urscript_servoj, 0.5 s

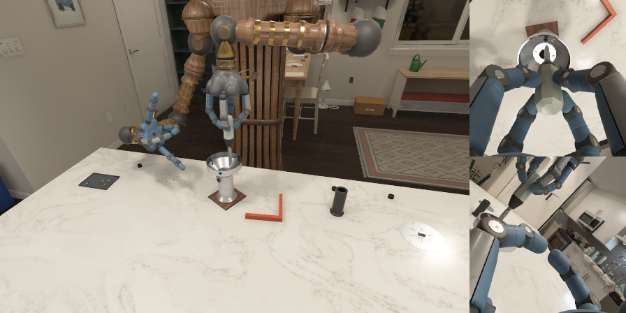R joints 88 23 -77 106 121 -71 17, 621 -210 1028, 34 91 23, 94 -34 0, 9, tips 0 -14 162, 146 0 158, 0 14 162, -146 0 157. L joints 27 96 -83 105 96 -94 -11, 629 5 1081, 4 -1 -100, 0 100 -1, 27, tips 0 23 178, 21 -3 176, -4 -24 178, -25 3 178. Torso joints 290. Base. Camera 1384 189 1434, -83 -18 -53, -19 98 -5
servoj([1.5436, 0.3955, -1.3404, 1.8579, 2.1151, -1.2336, 0.2919]) # right
rq_move(244) # right
set_thumb([0.000, -0.014, 0.162]) # right
set_index([0.146, 0.000, 0.158]) # right
set_middle([0.000, 0.014, 0.162]) # right
set_ring([-0.146, 0.000, 0.157]) # right
servoj([0.4713, 1.6787, -1.4426, 1.8392, 1.6683, -1.6404, -0.1921]) # left
rq_move(219) # left
set_thumb([0.000, 0.023, 0.178]) # left
set_index([0.021, -0.003, 0.176]) # left
set_middle([-0.004, -0.024, 0.178]) # left
set_ring([-0.025, 0.003, 0.178]) # left
set_torso([0.290])
set_base([0.000, 0.000, 0.0000])

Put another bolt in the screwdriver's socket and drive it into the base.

set_index([0.145, 0.000, 0.158]) # right
set_ring([-0.146, 0.000, 0.158]) # right
servoj([0.4688, 1.6721, -1.4483, 1.8394, 1.6599, -1.6367, -0.1905]) # left
rq_move(240) # left
set_thumb([0.003, 0.002, 0.165]) # left
set_index([-0.009, -0.001, 0.156]) # left
set_middle([-0.001, 0.006, 0.159]) # left
set_ring([0.006, 0.001, 0.159]) # left
set_base([0.000, 0.000, 0.0002])
